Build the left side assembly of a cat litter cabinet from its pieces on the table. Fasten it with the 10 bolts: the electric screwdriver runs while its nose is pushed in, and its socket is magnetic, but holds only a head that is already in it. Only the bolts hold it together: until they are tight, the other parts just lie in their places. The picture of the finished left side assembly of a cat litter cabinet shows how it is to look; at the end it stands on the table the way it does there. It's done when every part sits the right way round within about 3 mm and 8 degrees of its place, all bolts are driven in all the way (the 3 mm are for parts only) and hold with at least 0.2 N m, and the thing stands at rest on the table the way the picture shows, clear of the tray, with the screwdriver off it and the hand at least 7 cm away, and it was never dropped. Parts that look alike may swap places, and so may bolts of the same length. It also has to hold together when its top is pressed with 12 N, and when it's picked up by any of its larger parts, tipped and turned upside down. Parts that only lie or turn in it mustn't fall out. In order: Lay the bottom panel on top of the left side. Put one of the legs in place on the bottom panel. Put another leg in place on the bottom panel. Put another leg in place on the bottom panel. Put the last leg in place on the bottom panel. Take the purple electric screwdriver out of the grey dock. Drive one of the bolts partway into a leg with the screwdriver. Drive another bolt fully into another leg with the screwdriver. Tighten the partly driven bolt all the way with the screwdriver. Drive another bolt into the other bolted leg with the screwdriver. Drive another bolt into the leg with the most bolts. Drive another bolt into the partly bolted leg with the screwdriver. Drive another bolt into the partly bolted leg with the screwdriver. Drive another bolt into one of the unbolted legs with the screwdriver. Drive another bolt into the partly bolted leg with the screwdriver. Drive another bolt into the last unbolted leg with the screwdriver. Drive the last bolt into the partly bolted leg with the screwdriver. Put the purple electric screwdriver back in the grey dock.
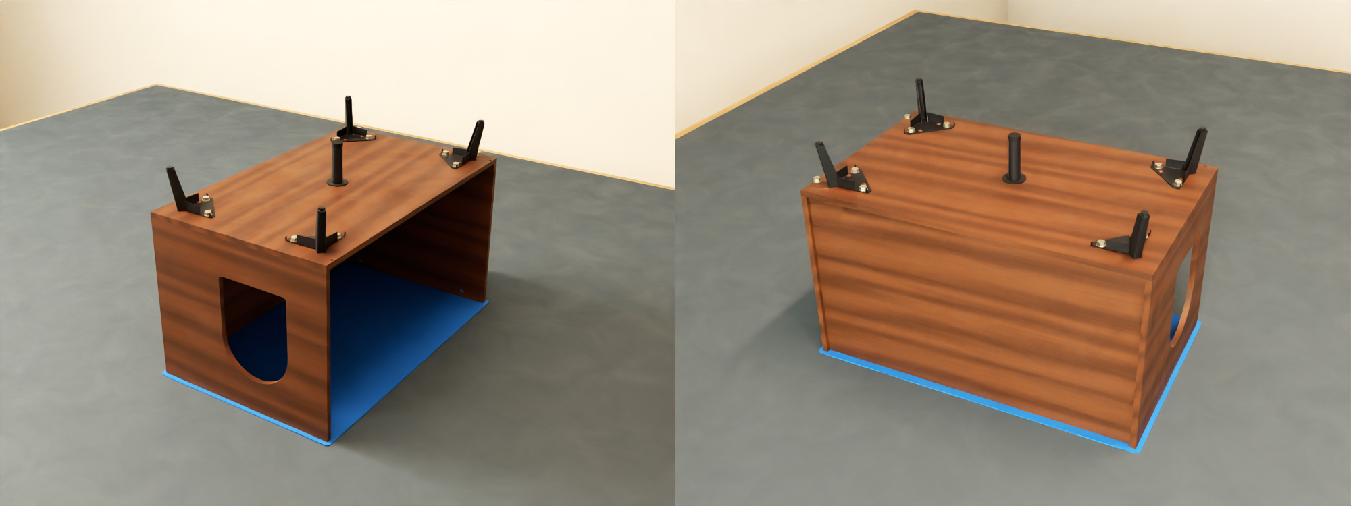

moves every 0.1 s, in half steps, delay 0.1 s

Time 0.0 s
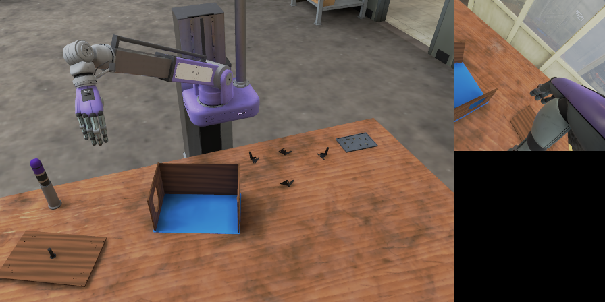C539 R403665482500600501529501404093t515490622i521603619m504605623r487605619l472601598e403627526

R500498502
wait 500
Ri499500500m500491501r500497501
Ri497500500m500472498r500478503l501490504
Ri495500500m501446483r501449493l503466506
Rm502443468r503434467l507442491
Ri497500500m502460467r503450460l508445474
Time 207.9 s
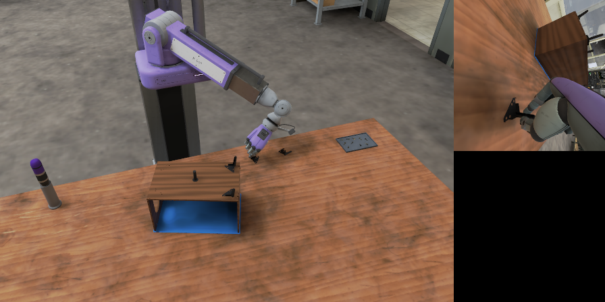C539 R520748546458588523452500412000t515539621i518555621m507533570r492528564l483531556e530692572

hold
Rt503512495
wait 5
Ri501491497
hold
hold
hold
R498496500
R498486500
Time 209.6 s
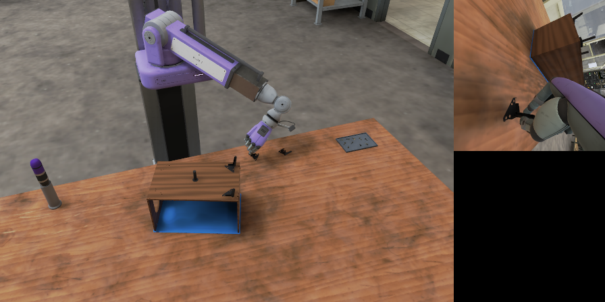C539 R519742546458588523452500412000t516539621i518555621m507533570r492528564l483531556e529687572

R462462468500508502500t503513495
R447462455500510504500
R439458447500512504500
R433452442500514504500
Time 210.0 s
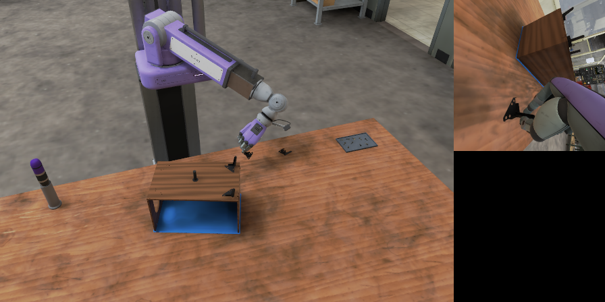C539 R510734537459587526446500416000t516539621i518555621m507533570r492528564l483531556e523681563

R429444438500514504500
R427440440500514506500
R427438444502514506500
R427438448502512504500i501492497
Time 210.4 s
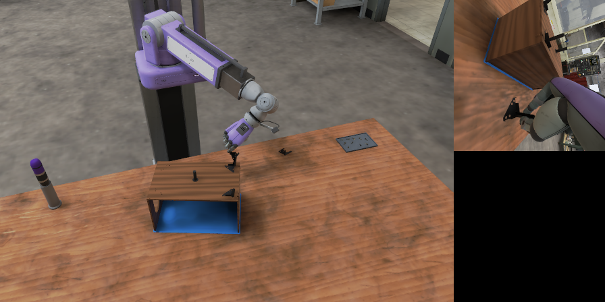C539 R495722525459586532437499422000t516539621i518555621m507533570r492528564l483531556e512672550

R425438450502512502500
R420442456502512502500
R412446461502512502500
R408454465502512502500
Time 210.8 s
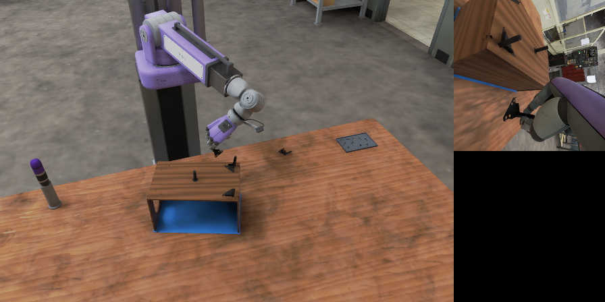C539 R479710516462585537430501428000t516539621i517555621m507533570r492528564l483531556e499662539

R404462465502512502500
R402470463500512500500
R404474459500514500500
R409476455498514502500
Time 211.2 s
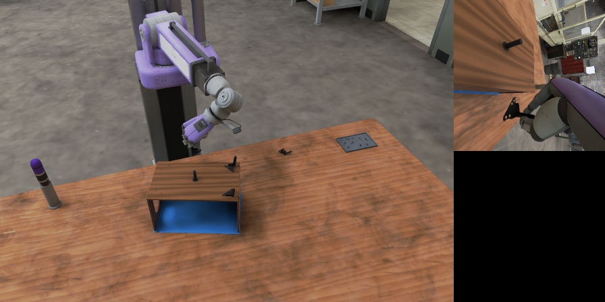C539 R460703508467584542424502435000t516539621i517555621m507533570r492528564l483531556e483656530

R417480450498514502500t504513494
R427484454498512502500
R440488459498510502500
R452496469498508504500
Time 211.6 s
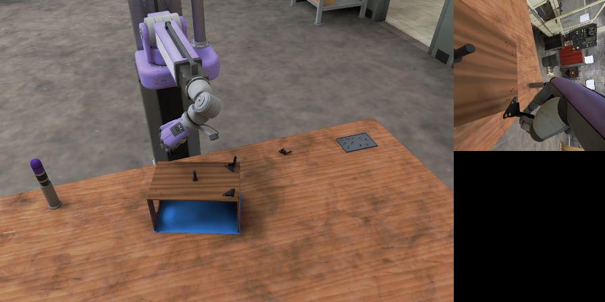C539 R445700499470584544418501443000t517539621i517555621m507533570r492528564l483531556e472653519

R463504476498506502500t502513495
R477514485
R490520493
R496520498498500502500
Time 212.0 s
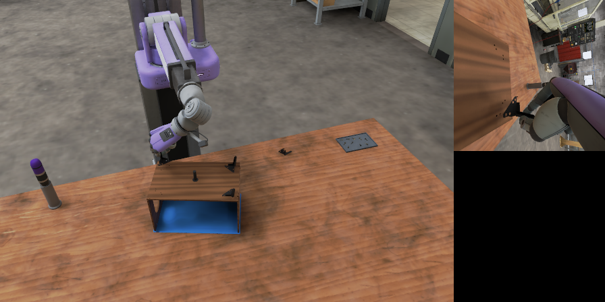C539 R440703495471584545417500445000t517539621i517555621m507533570r492528564l483531556e468656515

R496518500
hold
hold
hold
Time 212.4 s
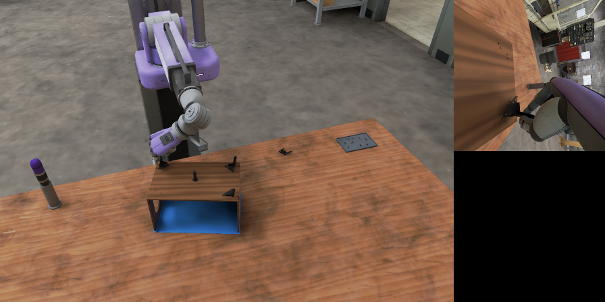C539 R439705495470584544416499445000t517539621i517555621m507533570r492528564l483531556e468658515

Rt501513494
hold
hold
Rt502513495
hold
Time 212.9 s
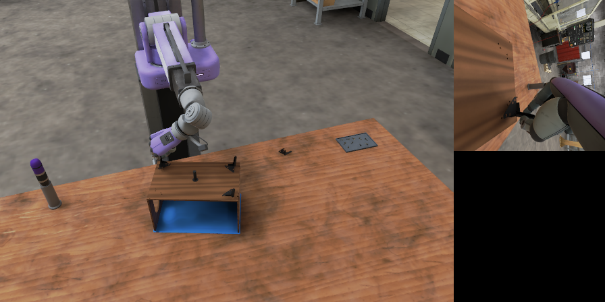C539 R439705495470584544417499445000t516539621i517555621m507533570r492528564l483531556e468658515

hold
hold
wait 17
R498500502500496498500
R498500502502488498500t501513494
